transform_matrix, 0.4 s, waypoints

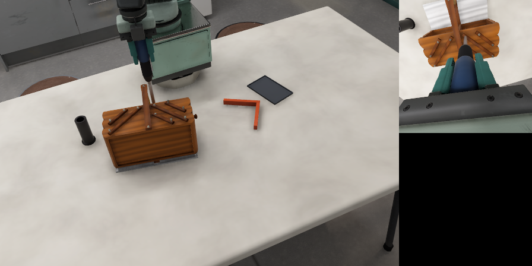R 336 -175 337, 1 0 -100, 22 97 1, 34. Camera 1240 -337 920, -67 22 -70, 39 92 -8
matrix: -0.975 0.224 0.012 0.336 0.224 0.975 0.002 -0.175 -0.012 0.005 -1.000 0.337; gripper: 0.034

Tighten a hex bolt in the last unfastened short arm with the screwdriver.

matrix: -0.975 0.224 0.011 0.352 0.224 0.975 0.003 -0.143 -0.010 0.006 -1.000 0.345; gripper: 0.001
